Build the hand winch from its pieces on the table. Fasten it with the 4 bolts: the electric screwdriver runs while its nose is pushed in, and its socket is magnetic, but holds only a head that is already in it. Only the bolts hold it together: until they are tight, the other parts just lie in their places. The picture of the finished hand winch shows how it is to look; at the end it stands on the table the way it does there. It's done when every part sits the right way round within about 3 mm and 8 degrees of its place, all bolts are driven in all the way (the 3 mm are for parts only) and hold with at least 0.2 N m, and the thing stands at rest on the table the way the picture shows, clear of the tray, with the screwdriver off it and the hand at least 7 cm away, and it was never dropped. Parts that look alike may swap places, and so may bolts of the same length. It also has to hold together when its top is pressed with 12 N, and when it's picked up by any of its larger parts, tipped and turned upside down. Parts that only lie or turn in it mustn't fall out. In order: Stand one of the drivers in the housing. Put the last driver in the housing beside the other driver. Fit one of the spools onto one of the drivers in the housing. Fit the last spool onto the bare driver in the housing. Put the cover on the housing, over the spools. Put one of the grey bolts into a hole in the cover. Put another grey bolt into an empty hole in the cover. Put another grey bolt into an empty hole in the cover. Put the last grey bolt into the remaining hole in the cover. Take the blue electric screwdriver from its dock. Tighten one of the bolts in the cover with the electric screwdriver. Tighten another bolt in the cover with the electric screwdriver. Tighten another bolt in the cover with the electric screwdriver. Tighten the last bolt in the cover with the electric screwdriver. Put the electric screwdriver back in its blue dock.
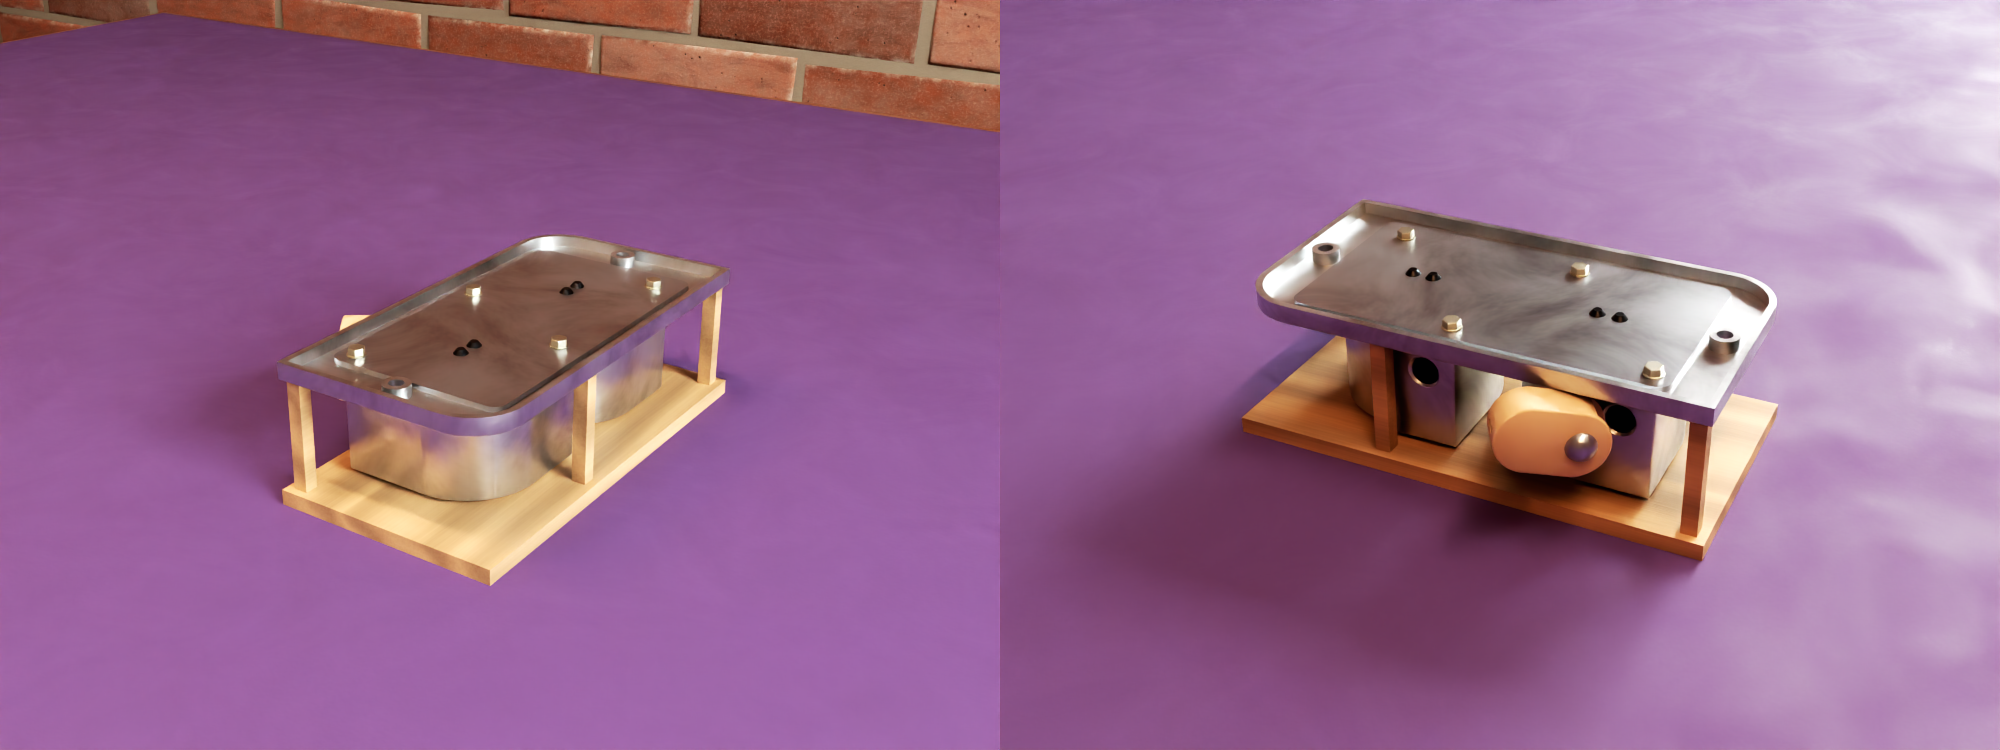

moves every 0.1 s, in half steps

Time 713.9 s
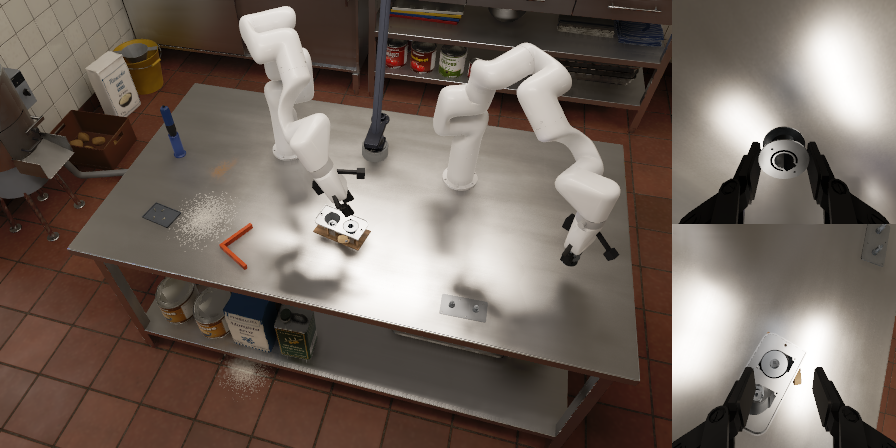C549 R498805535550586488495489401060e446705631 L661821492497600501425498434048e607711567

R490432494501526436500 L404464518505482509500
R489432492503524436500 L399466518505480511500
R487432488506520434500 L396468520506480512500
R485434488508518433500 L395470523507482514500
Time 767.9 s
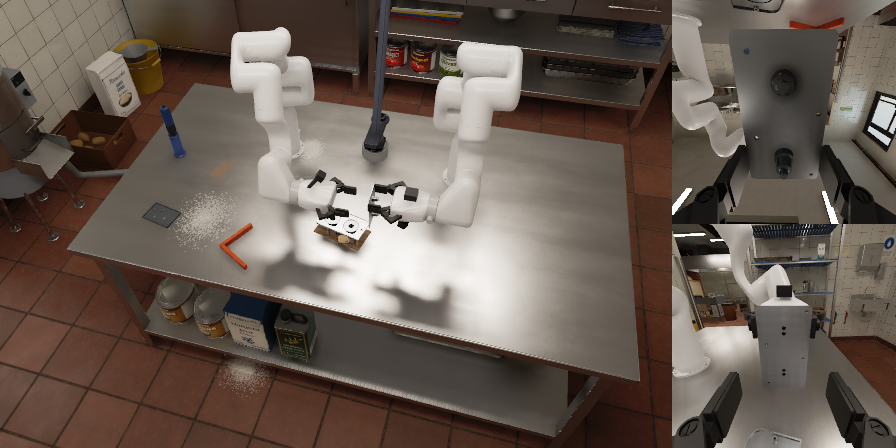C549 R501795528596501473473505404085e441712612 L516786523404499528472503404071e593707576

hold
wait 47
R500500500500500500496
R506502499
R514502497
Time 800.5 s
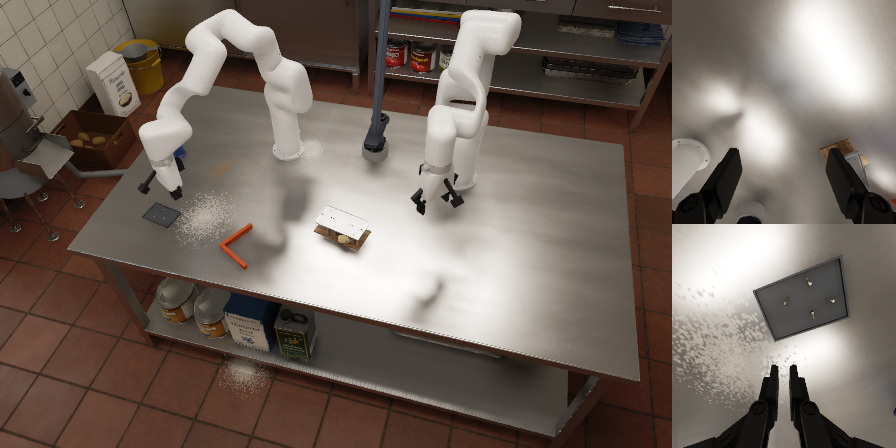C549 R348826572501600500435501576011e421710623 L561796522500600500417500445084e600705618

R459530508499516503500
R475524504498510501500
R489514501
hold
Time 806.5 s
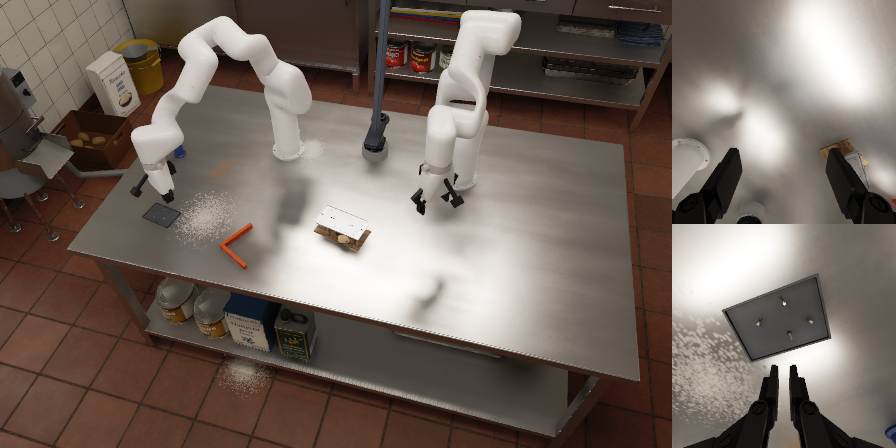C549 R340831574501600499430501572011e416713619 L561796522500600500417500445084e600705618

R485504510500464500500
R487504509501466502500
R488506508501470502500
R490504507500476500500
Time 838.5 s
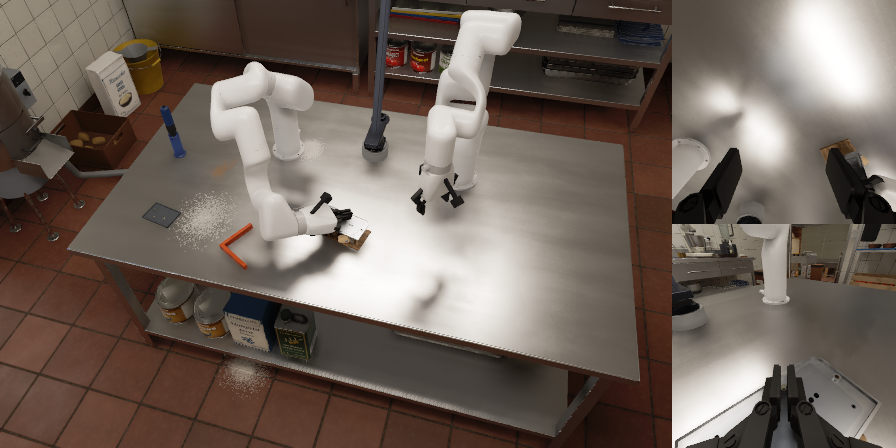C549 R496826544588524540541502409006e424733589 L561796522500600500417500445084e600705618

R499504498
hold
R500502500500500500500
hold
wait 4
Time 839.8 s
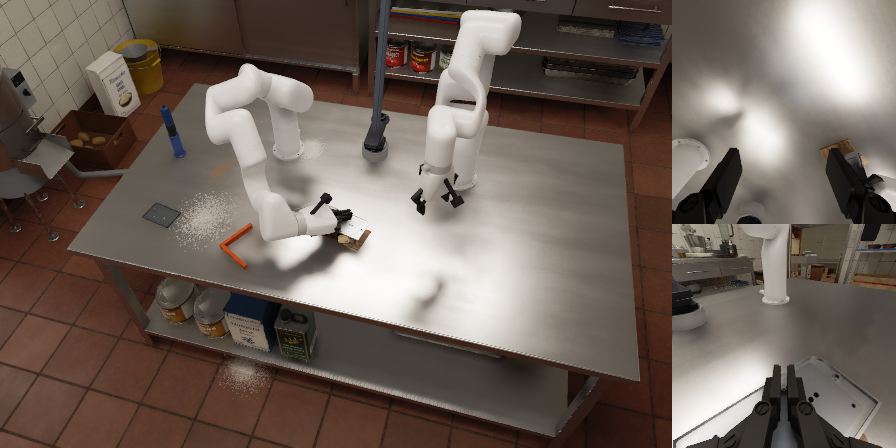C549 R497826544588524540541502409006e419735589 L561796522500600500417500445084e600705618

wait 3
R498502501500500500515
R498502501500500500505
hold
R500500500
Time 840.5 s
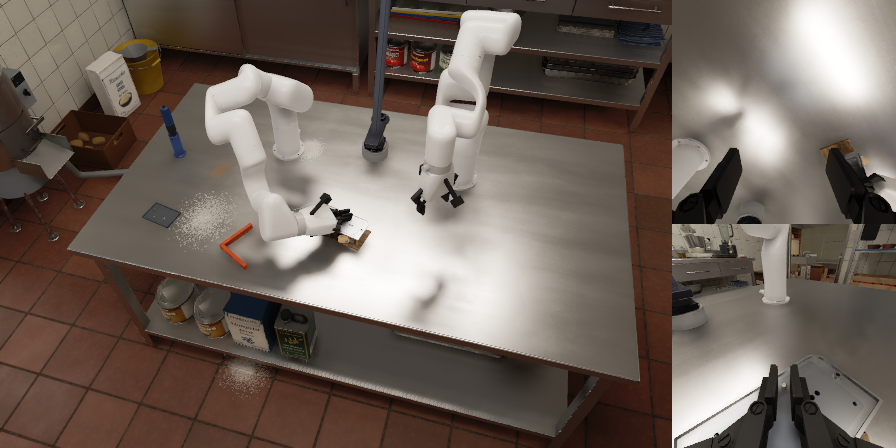C549 R496827544588524540541502409011e418735589 L561796522500600500417500445084e600705618

hold
hold
hold
hold
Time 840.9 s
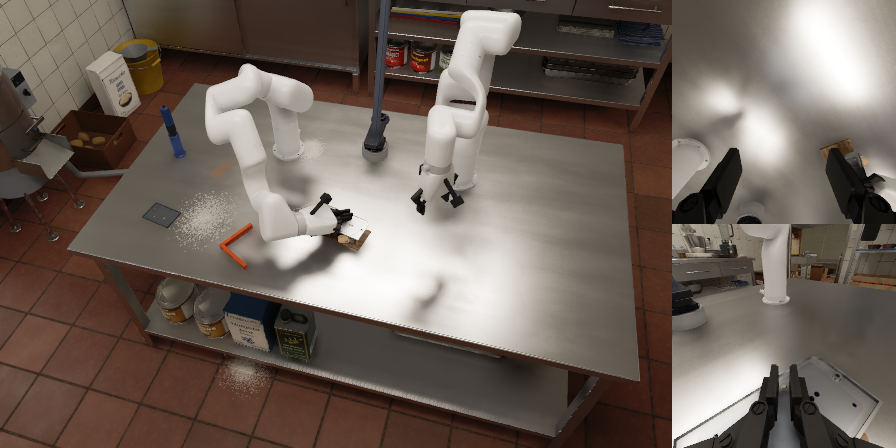C549 R496827544588524540541502409011e419735589 L561796522500600500417500445084e600705618

hold
R500498500
R500496500
R498490501
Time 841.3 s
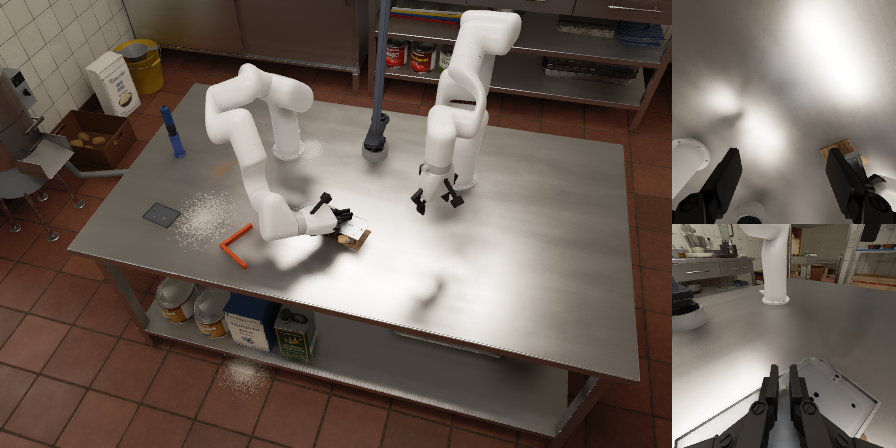C549 R496826544588524540541502409011e419735590 L561796522500600500417500445084e600705618

R496484500
R487474500
R472466503501500502500
R454460503499500503500
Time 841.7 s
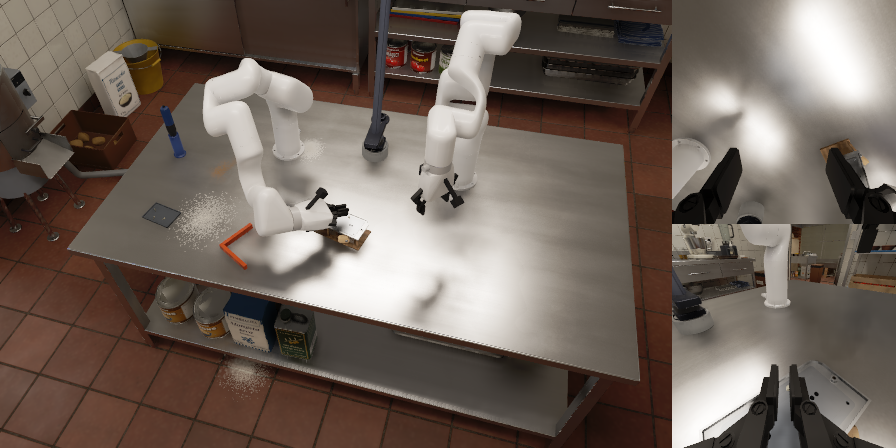C549 R492820544588525540541502409011e418731593 L561796522499600500417500445084e600705618

R437458505499500503500
R420462505499500503500
R410468508500498504500
R396474508499500507500
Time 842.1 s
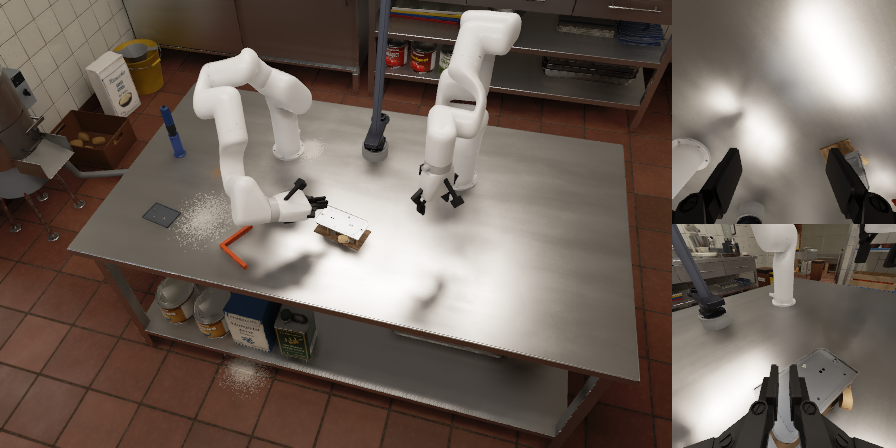C549 R474812546587528540541502409011e415725600 L561796522499600500417500445084e600705618

R397480506497500508500
R395484509497498508500
R393484510496498509500
R391488511497500511500
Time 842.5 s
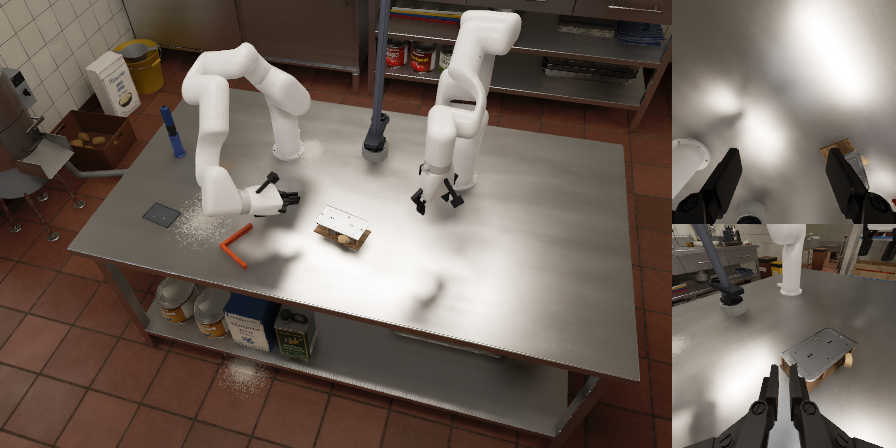C549 R451809548585535539540503408011e412722606 L561796522499600500417500445084e600705618

R390490509496500513500
R395494509496498513500
R394498507495498516500
R392502508493500517500
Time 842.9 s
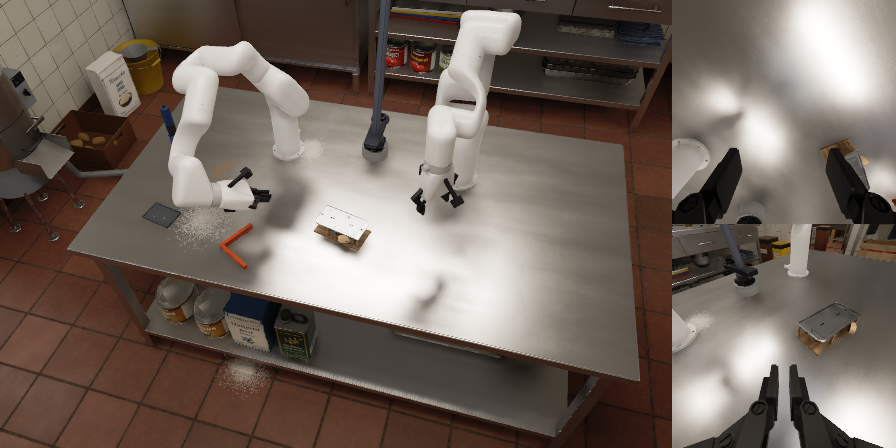C549 R428808550581546537540503408011e408722609 L561796522499600500417500445084e600705618

R395502506494500519500
R395508509492500520500
R395510511492500520500
R391512511491500522500
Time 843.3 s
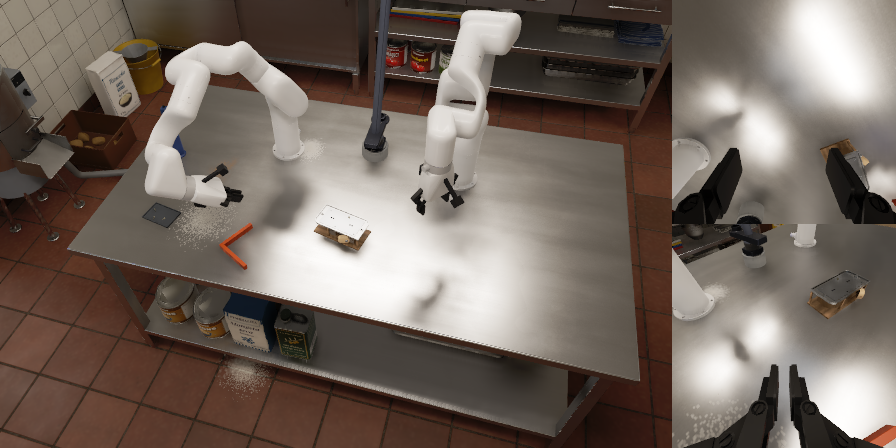C549 R405809552574559533538504408011e405722612 L561796522500600500417500445084e600705618

R397510510490498525500
R396512508489500526500
R392514508490502528500
R392518508490500528500
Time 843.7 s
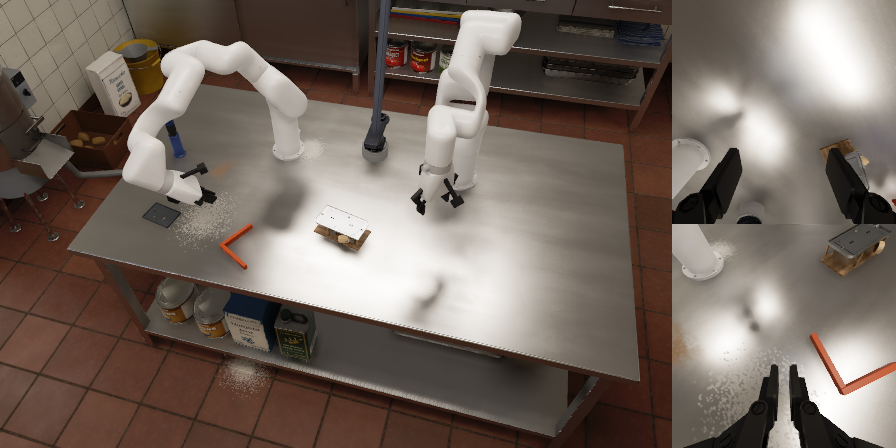C549 R382812554560575528537504407011e403722613 L561796522500600500417500445084e600705618

R390518509488500529500
R394520507487500531500
R396522504485500532500
R396524504486500534500
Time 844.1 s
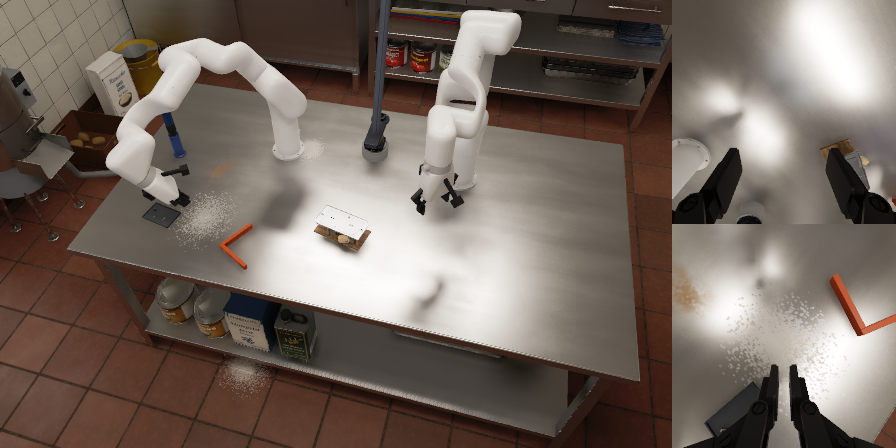C549 R358816556542589519536503407011e401723615 L561796522500600500417500445084e600705618

R393530510484502535500
R404536506484500535500
R404542506485502537500e503496505
R423542503485500532500
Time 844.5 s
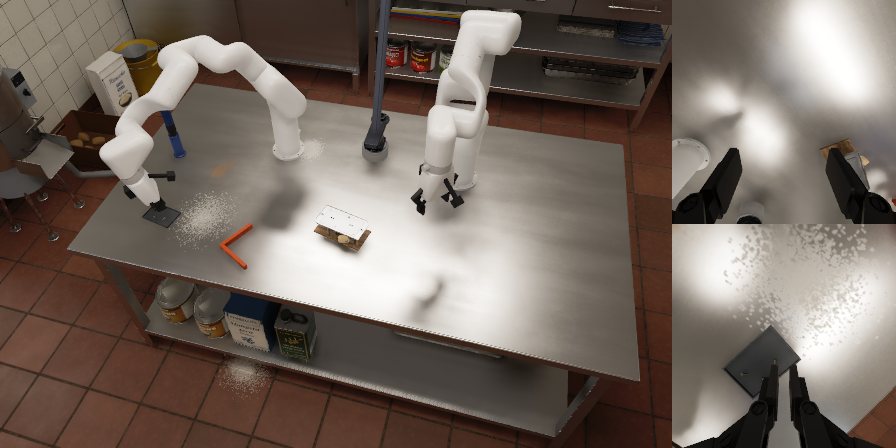C549 R337824557519598509535502406011e400723617 L561796522499600500417500445084e600705618

R438540502487500527500
R454538503490502521500
R476536501493500513500
R490526498
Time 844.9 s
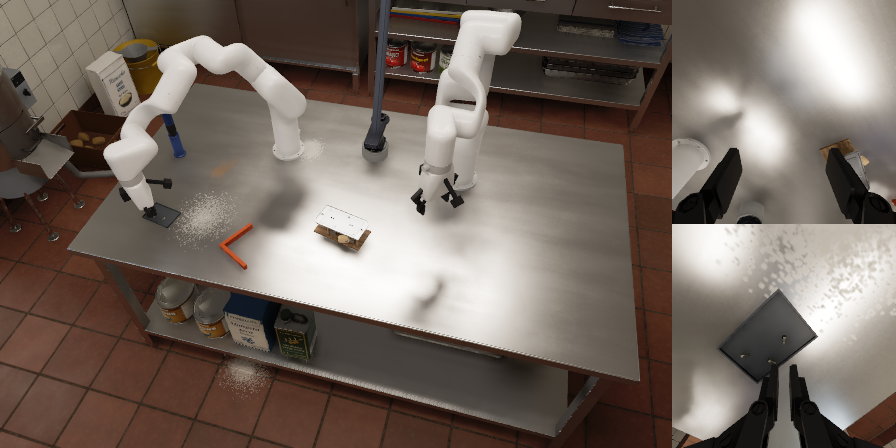C549 R328832558507600503535501406011e398724617 L561796522500600500417500445084e600705618

R498512501499500503500
hold
hold
R500500500
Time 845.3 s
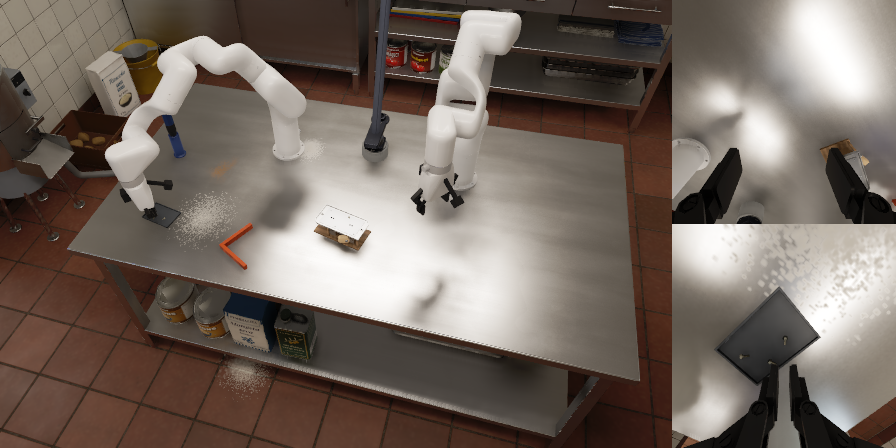C549 R328832558506600503535501406011e398724617 L561796522500600500417500445084e600705618

hold
hold
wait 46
R503500501
R513504504498504501500
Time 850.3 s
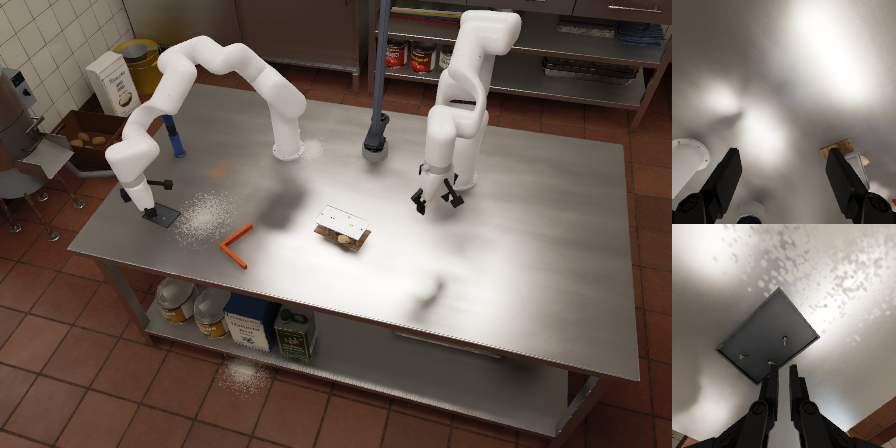C549 R329832558506600503534501406011e398724617 L561796522500600500417500445084e600705618

R527508509497506499500
R535512511497506499500
R532512510497506499500
R530514510497506499500
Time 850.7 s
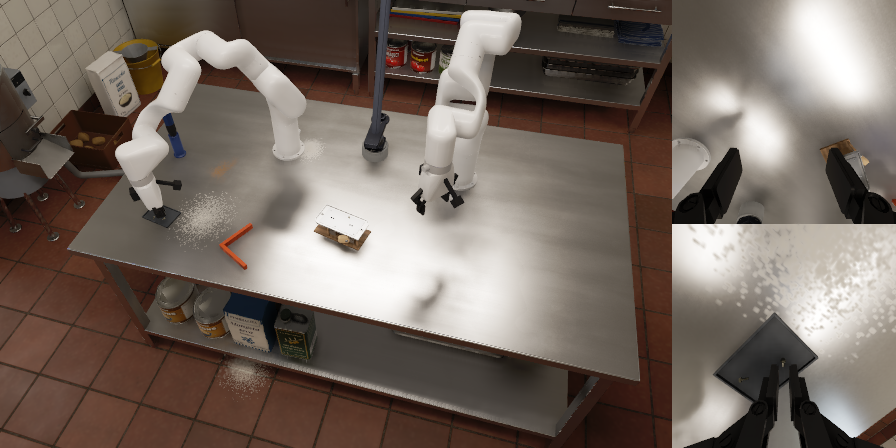C549 R336835560507600501530499405011e401721619 L561796522500600500417500445084e600705618

R527516509497506499500
R520516508
R510514502
R504508500
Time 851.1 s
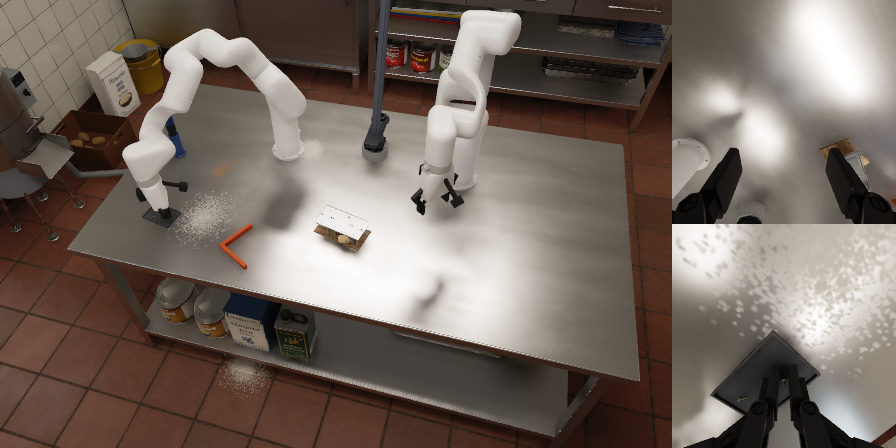C549 R339838561507600499528498404011e402719620 L561796522500600500417500445084e600705618

hold
hold
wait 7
R498502501
hold
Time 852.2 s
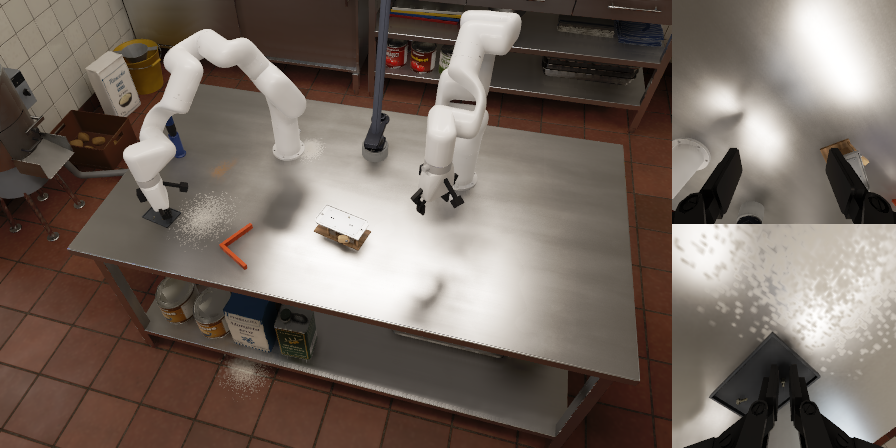C549 R339838561507600499528498404011e402720620 L561796522500600500417500445084e600705618

R498504501
R500506500
R500508500
R500508500
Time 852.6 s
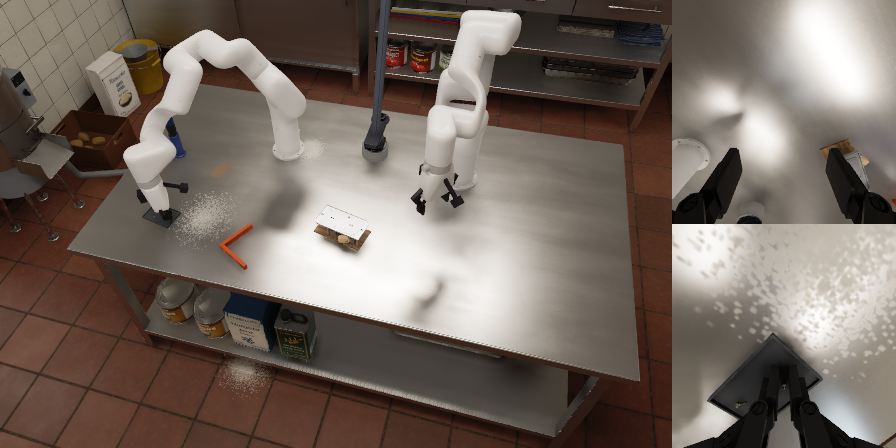C549 R339840561507600500528498404011e402720619 L561796522500600500417500445084e600705618

R500508500
R501508502
R501506502
R500506500
R500500500
hold
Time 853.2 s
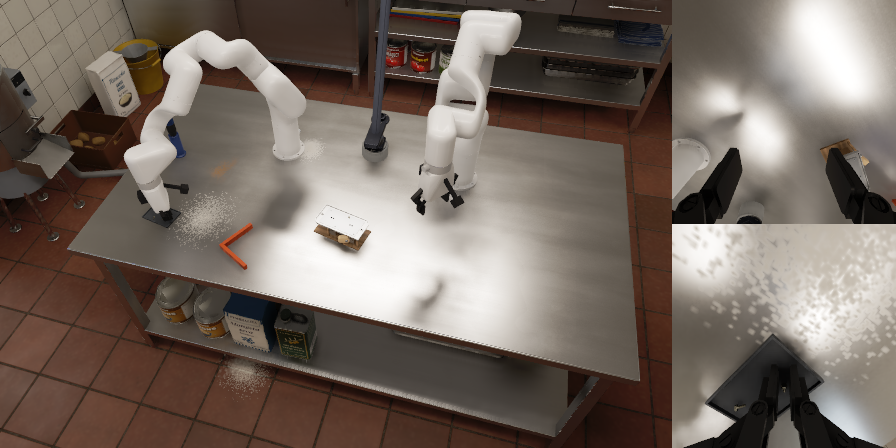C549 R339840562507600500528498404011e401720619 L561796522500600500417500445084e600705618

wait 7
R502502499
hold
hold
R500502500499500498489
hold
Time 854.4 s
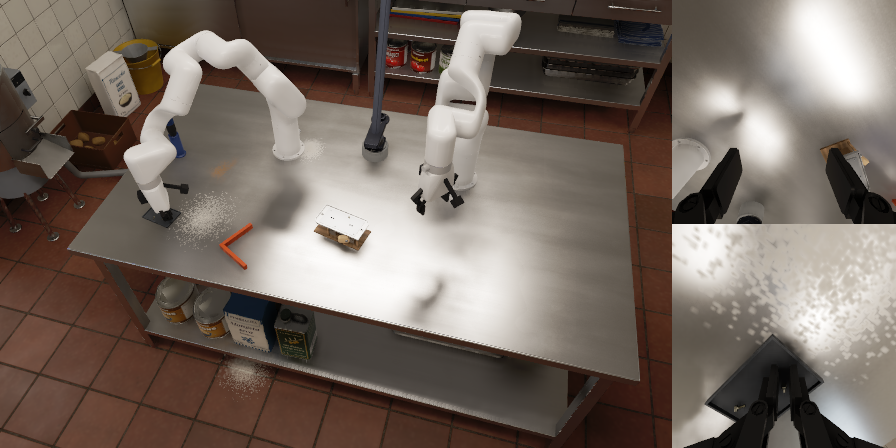C549 R339840562507600499528497404011e401720619 L561796522500600500417500445084e600705618

hold
hold
hold
hold
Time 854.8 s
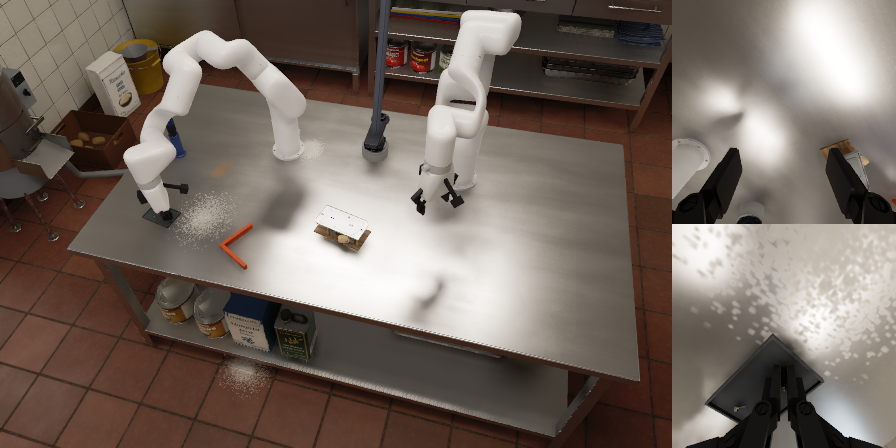C549 R339840562507600499528497404006e401721619 L561796522500600500417500445084e600705618

hold
hold
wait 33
R503496501
R503488501
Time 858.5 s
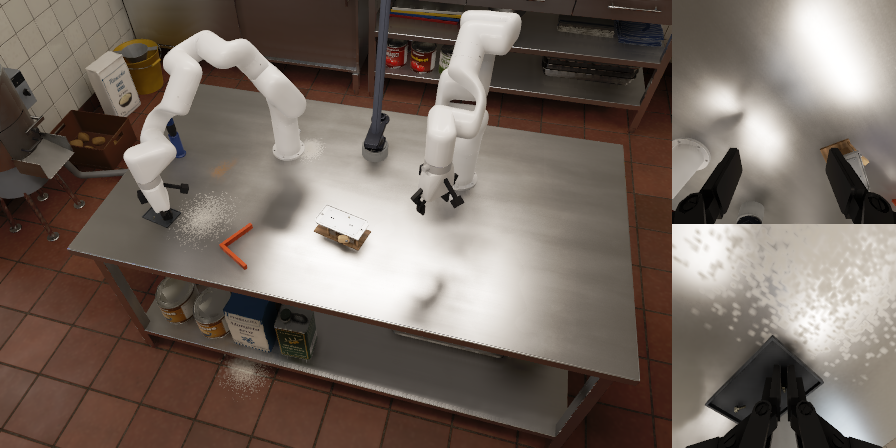C549 R340840562508600499528497404006e401720619 L561796522500600500417500445084e600705618

R510476497
R520468494
R541464488502502499500
R558464486501502497500
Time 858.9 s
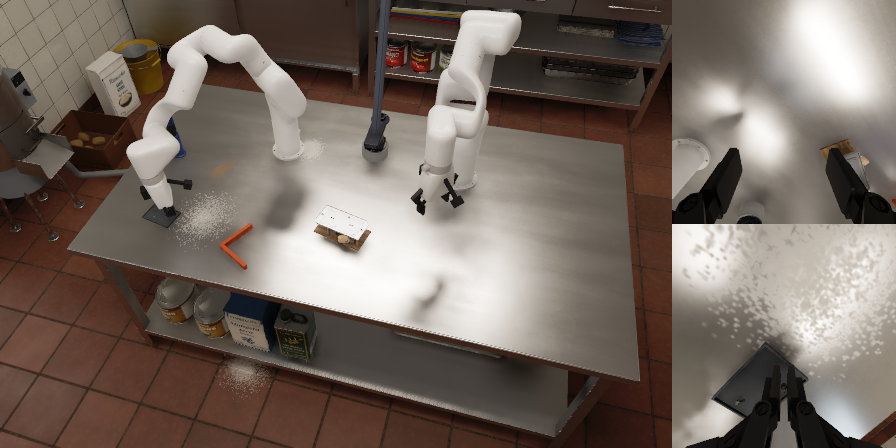C549 R346833560508600499527497404006e406717621 L561796522500600500417500445084e600705618

R577462483500502496500
R590464483502504495500
R603468477503504492500
R604472478502504490500
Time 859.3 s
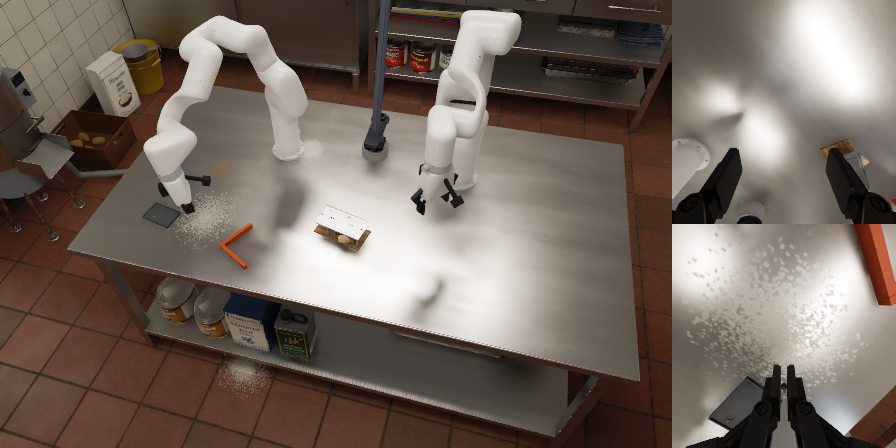C549 R366826556512599500524497403006e416711625 L561796522500600500417500445084e600705618

R603476481503504487500
R604478478503502487500
R603480477503502485500
R603482474503502483500
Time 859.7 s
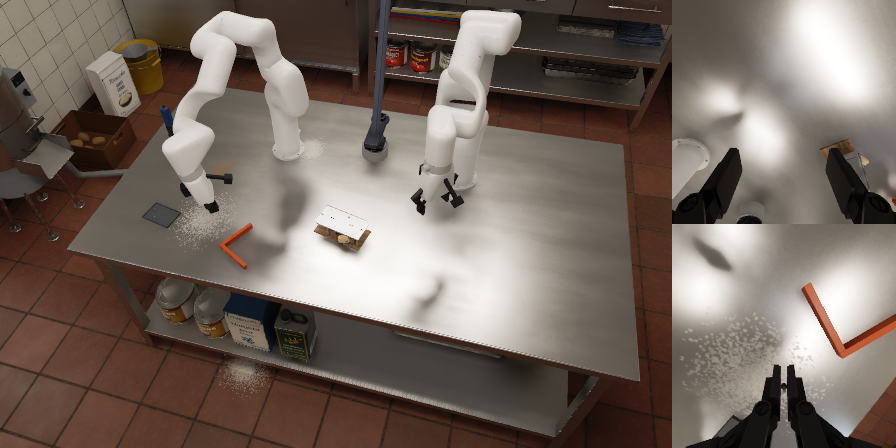C549 R388821551522598501521496402006e424708627 L561796522500600500417500445084e600705618

R606484475503502480500
R606484475503504480500
R605482473504504478500
R604486476503502476500
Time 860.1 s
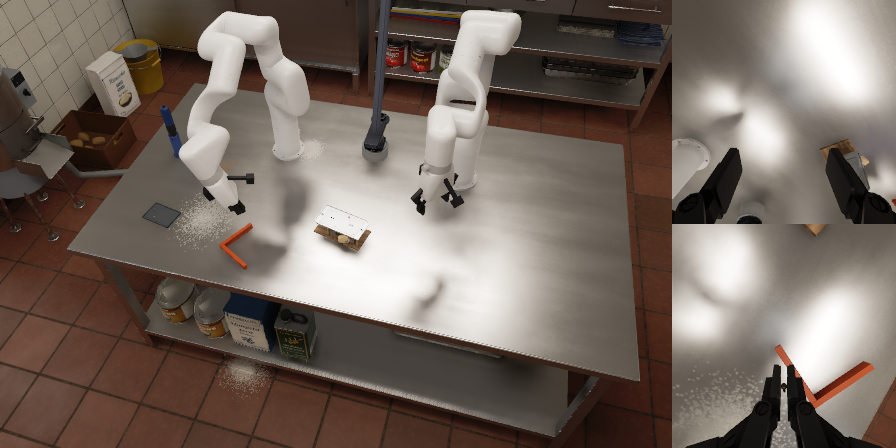C549 R411818545536593503519496402006e428707627 L561796522500600500417500445084e600705618

R605488477504502473500
R605486477504502473500
R605488477506504472500
R609488476505504470500
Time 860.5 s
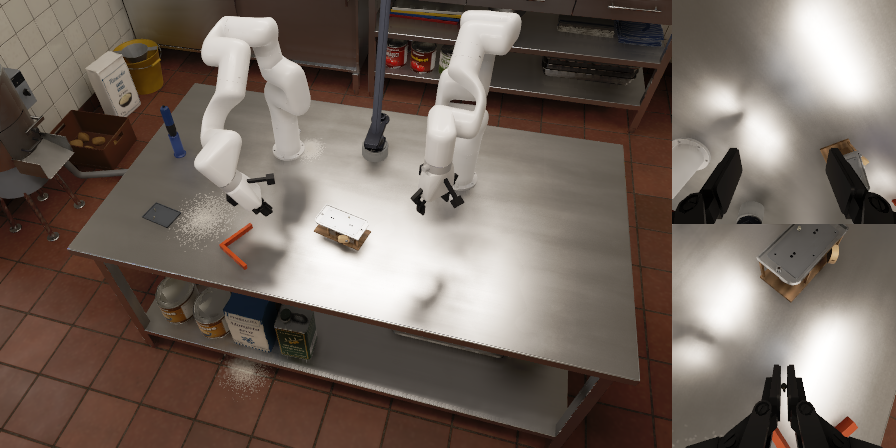C549 R435815540554584506516497401006e428707625 L561796522500600500417500445084e600705618

R611490475506502468500
R608490474505502466500
R606494475506502463500
R611498475507502461500
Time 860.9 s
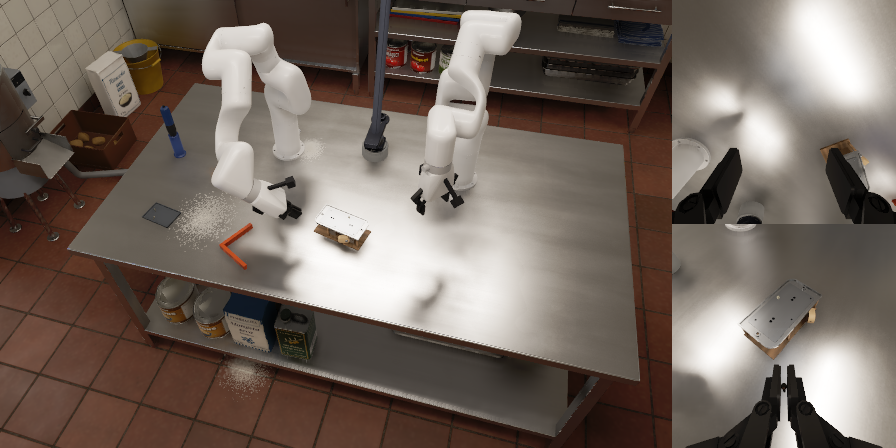C549 R459813535573567509514498401006e426710618 L561796522500600500417500445084e600705618

R608500478507502461500
R606500479507502461500
R605506477508502458500
R604514476508502458500
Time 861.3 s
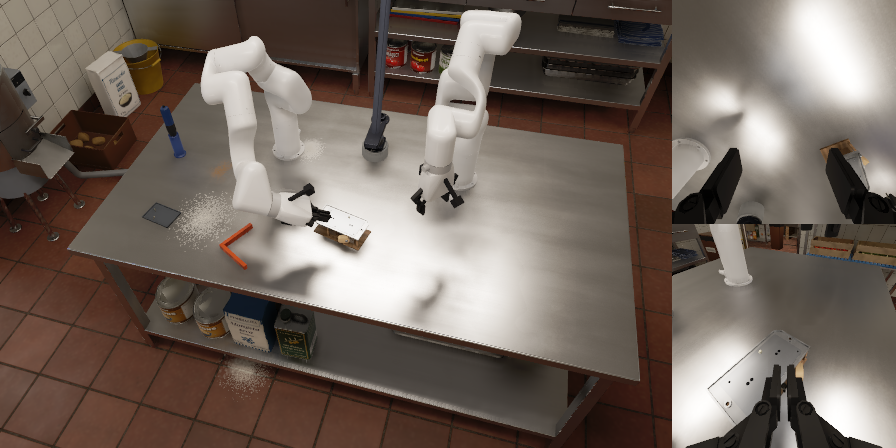C549 R482814530590542512513500401006e421718607 L561795522500600500417500445084e600705618

R593520479509502460500
R578522480505502466500
R553526484505504475500
R538528492504502482500
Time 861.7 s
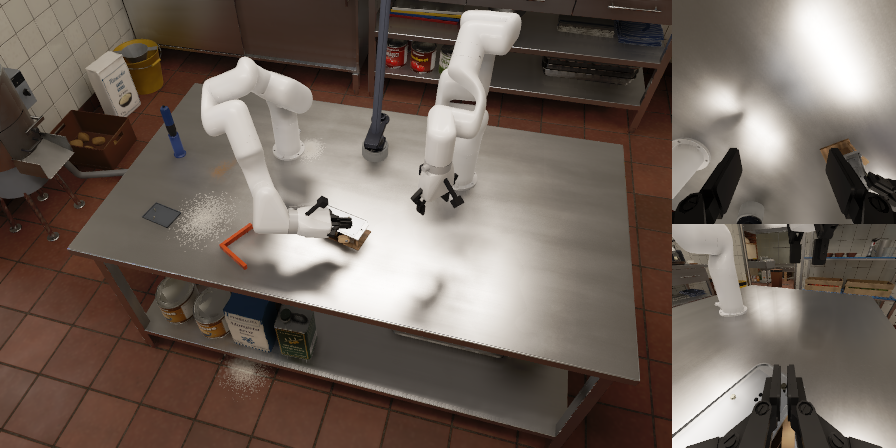C549 R498818527597520513513502401006e416731594 L561796522500600500417500445084e600705618

R520526494502502490500
R508524498
R499514498
R501506502500500500500
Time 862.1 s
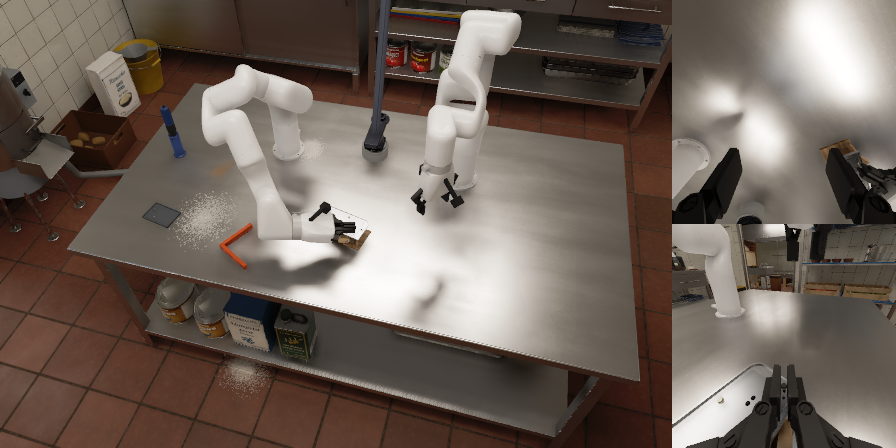C549 R499822526598517512512502401006e415736590 L561796522500600500417500445084e600705618

hold
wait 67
R498502501
R498504501
R501506502
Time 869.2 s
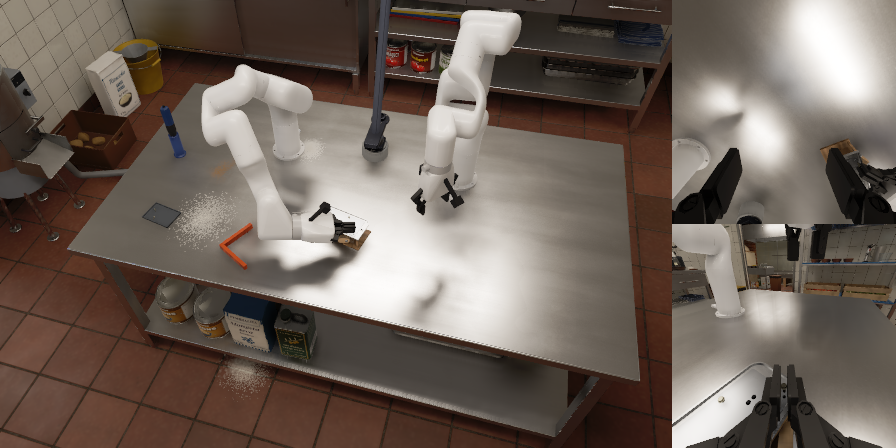C549 R499823527598517512512502401006e415736590 L561796522500600500417500445084e600705618

R503508501
R502508499
R500508500
R498506501
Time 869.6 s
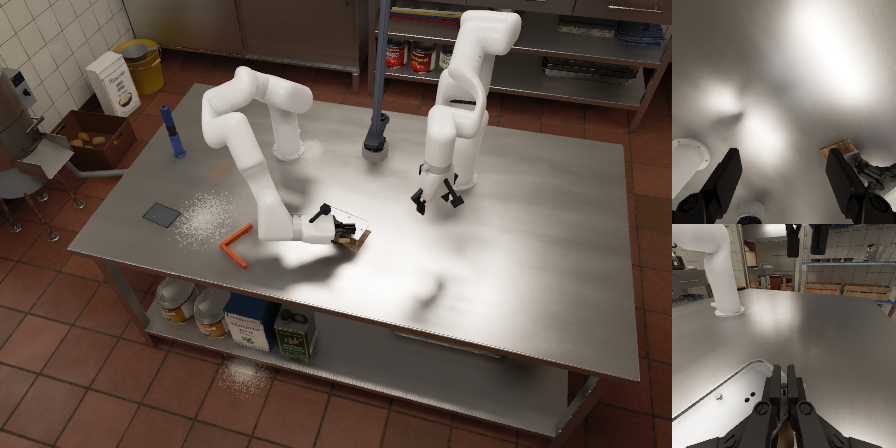C549 R499825527598517512512502401006e415737589 L561796522500600500417500445084e600705618

R500506500
R500506500
R500506500
R500500500
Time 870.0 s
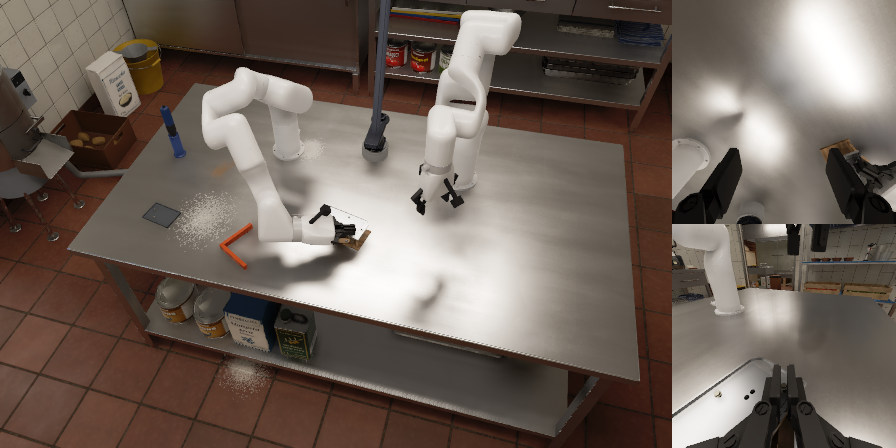C549 R499826527598517512512502401006e415738589 L561796522500600500417500445084e600705618

hold
hold
hold
hold
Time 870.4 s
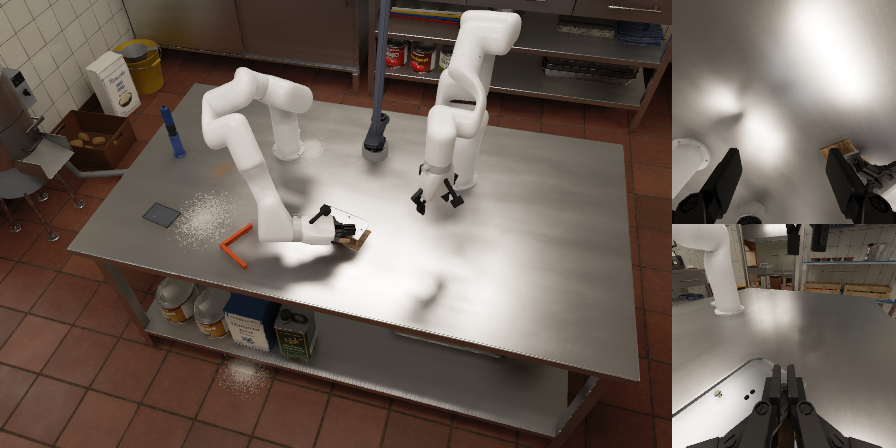C549 R499826527598517512512502401006e415738589 L561796522500600500417500445084e600705618

hold
hold
hold
hold
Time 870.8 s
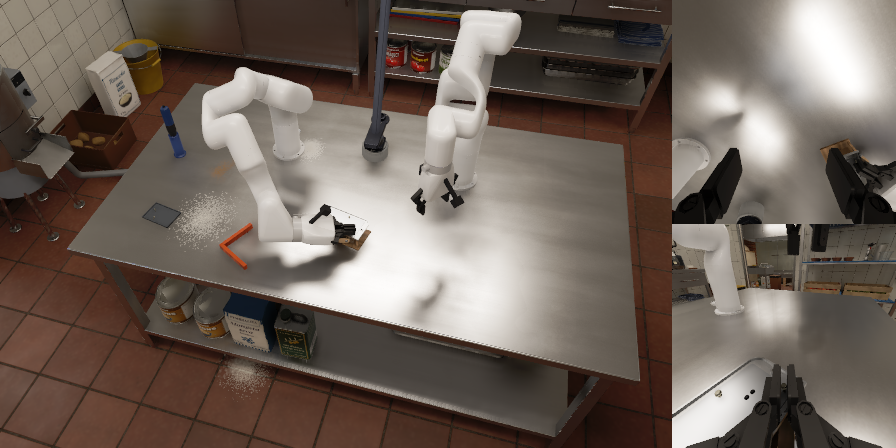C549 R499826527598517512512502401006e415738589 L561796522500600500417500445084e600705618

R500502500
hold
R500502500
R500502500
